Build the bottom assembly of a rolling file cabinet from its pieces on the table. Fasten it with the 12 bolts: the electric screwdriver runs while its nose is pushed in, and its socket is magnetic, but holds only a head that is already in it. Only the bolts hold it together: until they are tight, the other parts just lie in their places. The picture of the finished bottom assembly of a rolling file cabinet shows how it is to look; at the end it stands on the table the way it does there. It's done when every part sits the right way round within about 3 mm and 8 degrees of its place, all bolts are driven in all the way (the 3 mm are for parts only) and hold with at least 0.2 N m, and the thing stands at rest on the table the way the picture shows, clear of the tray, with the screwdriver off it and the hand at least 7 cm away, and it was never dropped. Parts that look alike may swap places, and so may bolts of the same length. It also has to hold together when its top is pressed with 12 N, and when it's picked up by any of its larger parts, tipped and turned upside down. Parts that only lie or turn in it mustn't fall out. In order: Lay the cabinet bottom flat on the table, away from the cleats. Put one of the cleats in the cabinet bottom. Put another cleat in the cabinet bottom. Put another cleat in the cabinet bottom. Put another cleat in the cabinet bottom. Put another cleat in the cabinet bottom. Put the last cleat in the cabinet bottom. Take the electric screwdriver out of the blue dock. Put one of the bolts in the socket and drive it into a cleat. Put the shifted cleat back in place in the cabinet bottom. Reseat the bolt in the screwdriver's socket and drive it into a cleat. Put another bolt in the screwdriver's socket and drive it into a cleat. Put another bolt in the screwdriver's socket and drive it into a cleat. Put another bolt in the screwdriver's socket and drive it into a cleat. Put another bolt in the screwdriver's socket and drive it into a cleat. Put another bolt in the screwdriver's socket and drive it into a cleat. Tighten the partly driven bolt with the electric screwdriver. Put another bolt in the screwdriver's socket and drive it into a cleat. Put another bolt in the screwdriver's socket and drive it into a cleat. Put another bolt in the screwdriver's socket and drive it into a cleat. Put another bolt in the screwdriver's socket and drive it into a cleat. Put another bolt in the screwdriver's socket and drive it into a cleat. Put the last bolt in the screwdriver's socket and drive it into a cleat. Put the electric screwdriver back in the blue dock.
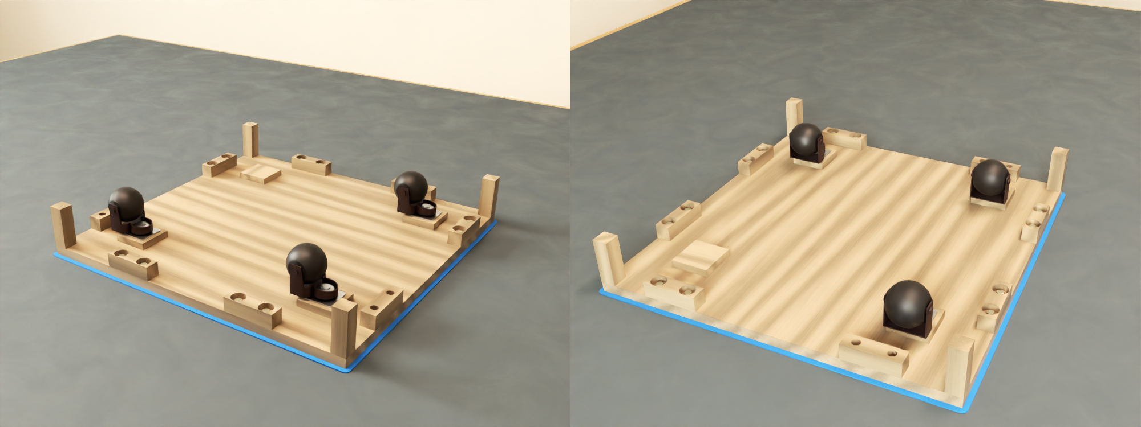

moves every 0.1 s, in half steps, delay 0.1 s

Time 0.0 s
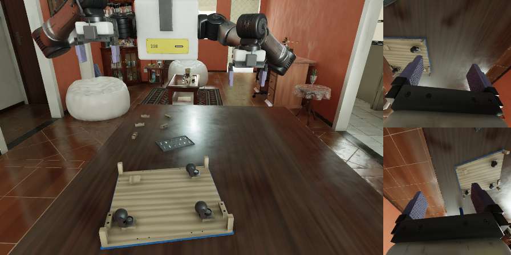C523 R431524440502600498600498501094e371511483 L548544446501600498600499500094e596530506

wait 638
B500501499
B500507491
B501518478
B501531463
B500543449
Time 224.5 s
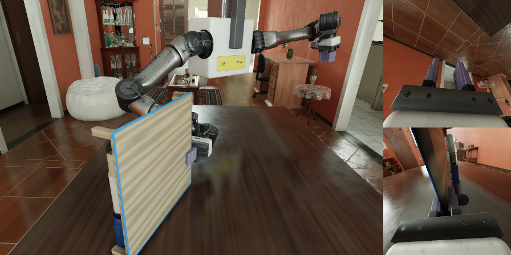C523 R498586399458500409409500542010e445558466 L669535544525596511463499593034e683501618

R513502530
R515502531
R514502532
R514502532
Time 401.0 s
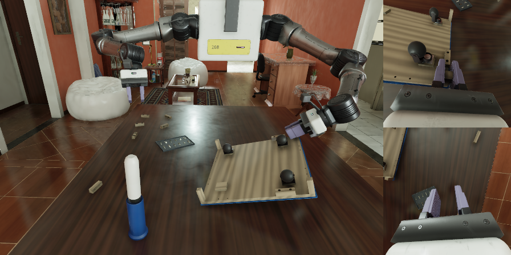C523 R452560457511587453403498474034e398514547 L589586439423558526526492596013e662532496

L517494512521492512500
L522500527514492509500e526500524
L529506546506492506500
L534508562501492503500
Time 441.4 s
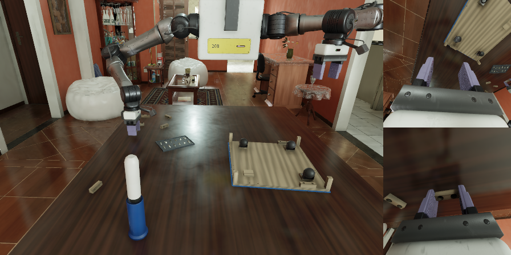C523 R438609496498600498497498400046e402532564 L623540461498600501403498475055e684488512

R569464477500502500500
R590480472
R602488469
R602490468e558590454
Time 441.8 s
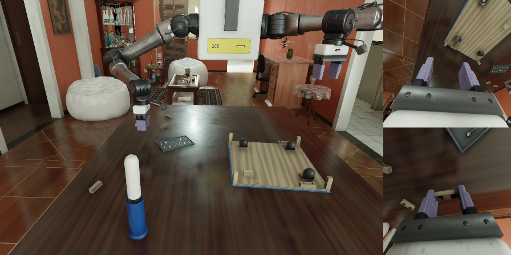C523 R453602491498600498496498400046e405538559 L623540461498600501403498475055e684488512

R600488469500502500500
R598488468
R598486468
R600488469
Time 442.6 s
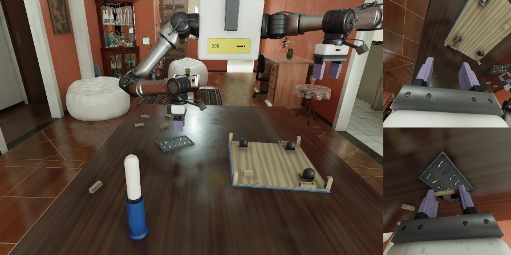C523 R494597478498600498494498400046e430562534 L623540461498600501403498475055e684487512

R598496468501502498500e558496416
R598496466e563492416
R598496466e570494425
R598494468e572488427
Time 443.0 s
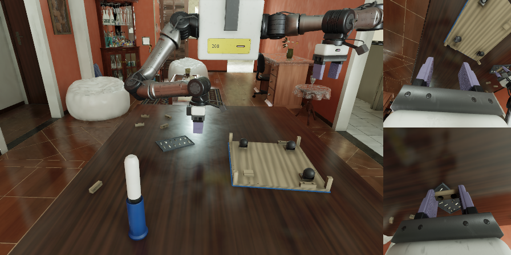C523 R514596472498600498493498400046e441561516 L623540461498600501403498475055e684488512

R599496471501502498500
R598496468
R596498467500502500500
R591504470
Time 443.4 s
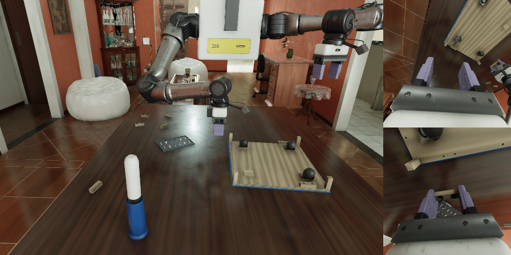C523 R534595465498600499492498400046e458560503 L623540461498600501403498475055e684488512

R565524478
R536546487
R511556498
R502552501
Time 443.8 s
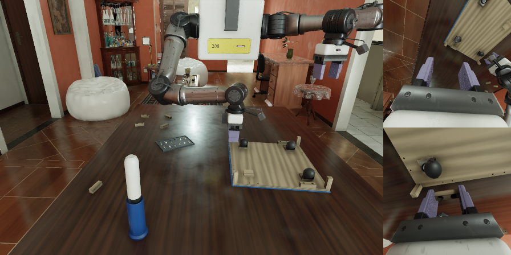C523 R546601461498600498492498400046e472561498 L623540461498600501403498475055e684488512

R499532502
R500512500
hold
hold
hold
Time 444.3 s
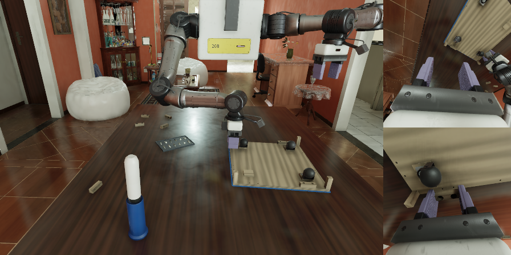C523 R546607461498600498492498400046e472563500 L623540461498600501403498475055e684488512

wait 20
R500502500
R496512499500502500500
R492522497
R492524497
R496520499
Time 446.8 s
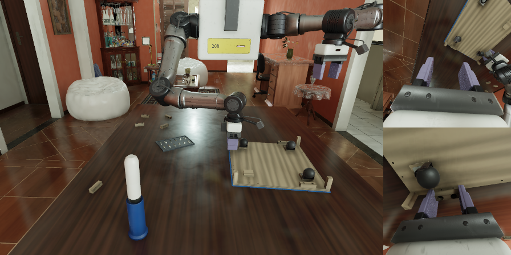C523 R546609461498600498491498400046e472563500 L623540461498600501403498475055e684488512

R498514499
R500510500
hold
hold
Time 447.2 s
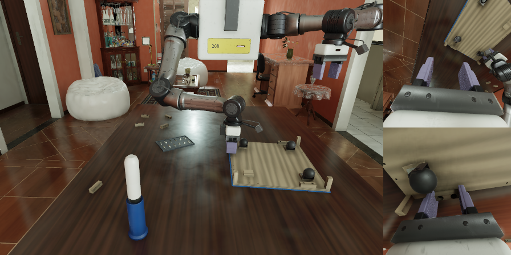C523 R545612460498600498491498400046e472564501 L623540461498600501403498475055e684488512

R499504502502500501500
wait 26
R501504503
R503502503
R504502501
hold
R504504501
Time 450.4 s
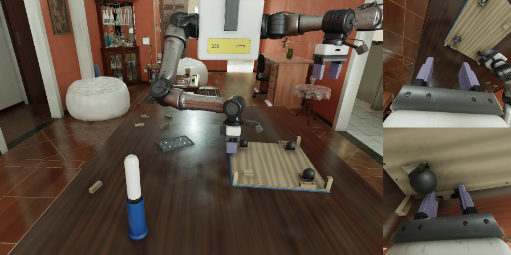C523 R545612461498600498491498400046e472564501 L623540461498600501403498475055e684488512

R504504501500500500500
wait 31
R504502501500498500500
R504500501500496500500
R503502503
R501504503
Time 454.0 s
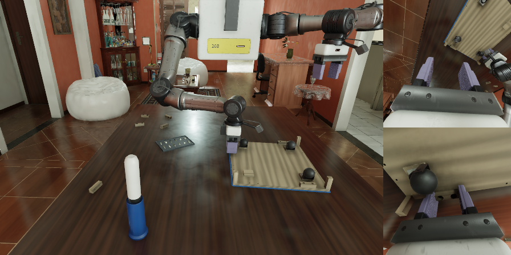C523 R545612461497600498491498400046e473564501 L623540461498600501403498475055e684488512

hold
hold
R499504502502500501500
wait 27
R499504502500500500514
R499504502500500500510
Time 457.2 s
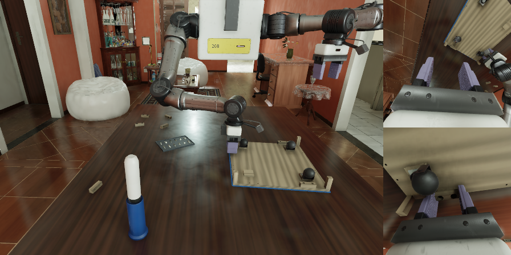C523 R546612461497600498492498400046e473563501 L623540461498600501403498475055e684488512

hold
hold
hold
hold
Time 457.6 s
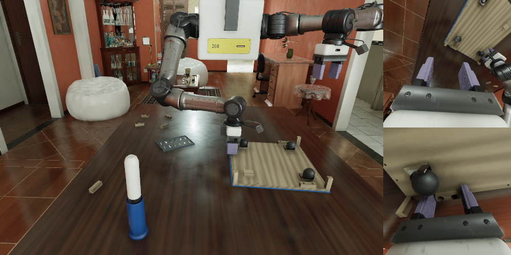C523 R546613461498600498492498400056e473564501 L623540461498600501403498475055e684488512

hold
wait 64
R502494501
R502474501
R499454502501496498500
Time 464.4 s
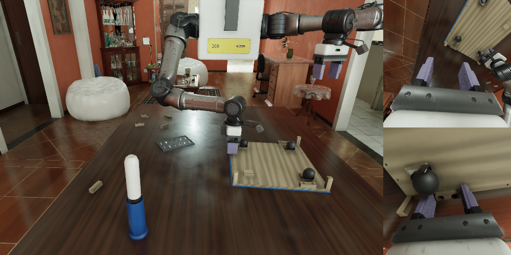C523 R546612461497600498492498400056e473564501 L623540461498600501403498475055e684488512

R487444513502486494500
R470448526502472488505e447492507
R452464547502458482500
R441478562503446478500
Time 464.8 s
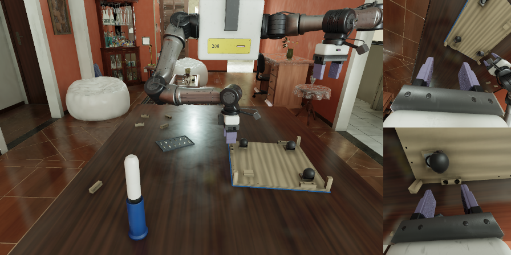C523 R542601465504600499506499400056e467561500 L623540461498600501403498475055e684488512

R435484566506440477500
R434486564510440478497
R437490561512440477500
R437492561514440477500
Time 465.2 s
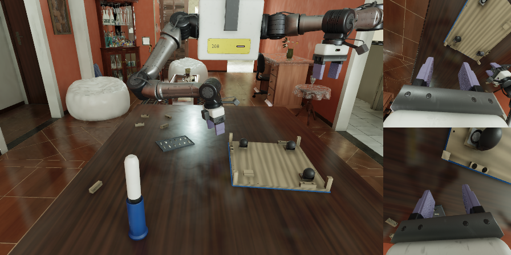C523 R529597479518598508545499411061e447558507 L623540461498600501403498475055e684488512

R437492561517440481507
R436490558519440481500
R433492559520440484500
R430494561522440486500
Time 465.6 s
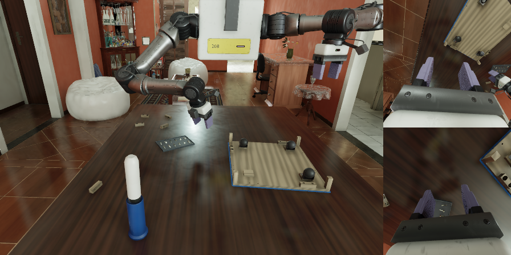C523 R516595491525593528578498437058e433552514 L623540461498600501403498475055e684488512

R430492561523440489500
R432490557524440491500
R434492556525440494500
R435496554527440496500
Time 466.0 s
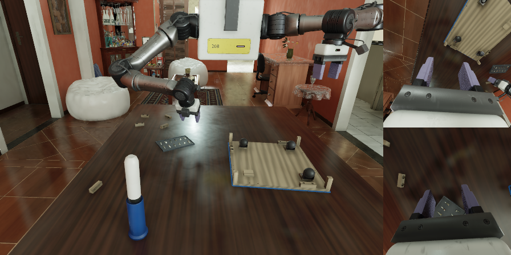C523 R501593504514585551597499475058e424547518 L623540461498600501403498475055e684488512

R436496552528440499500
R434498549527440503500e493474485
R434498549526440505500e493458470
R433500547525440508500e497452461
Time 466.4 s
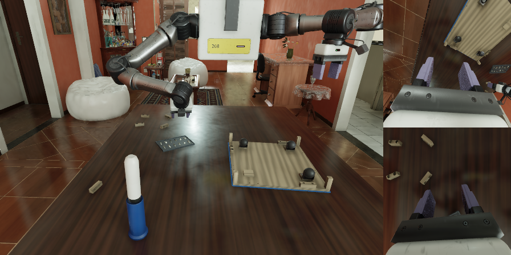C523 R488592514490574566599499517058e422543518 L623540461498600501403498475055e684488512

R433502547524440510500e504456457
R435502547523440512500e511460455
R436502546521440513500e519464451
R440508539518444515500e527470452
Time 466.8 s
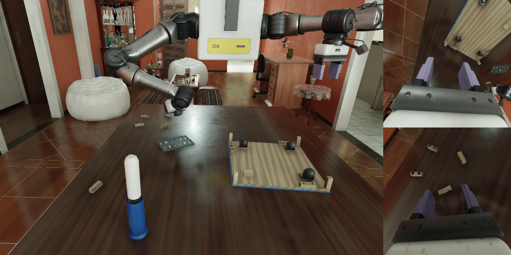C523 R474592524456561566583499556058e422534510 L623540461498600501403498475055e684488512

R457526527513460513500e533488459
R476542515508476507500e534504467
R490550505503488503500
R496542501
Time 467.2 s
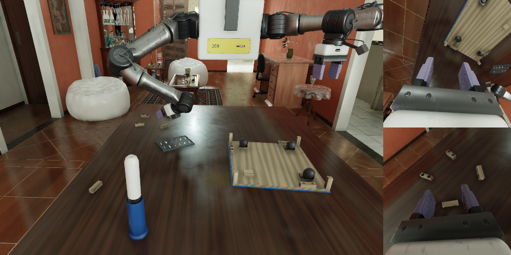C523 R466598529437552558566498575058e428531502 L623540461498600501403498475055e684488512

R498526499
R500510500
hold
hold
hold
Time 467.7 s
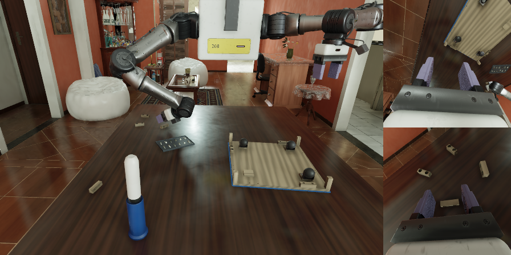C523 R466603529436552557566498575058e430534501 L623540461498600501403498475055e684488512

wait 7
R500504500500500500503
R500518500
R500532500
R500536500
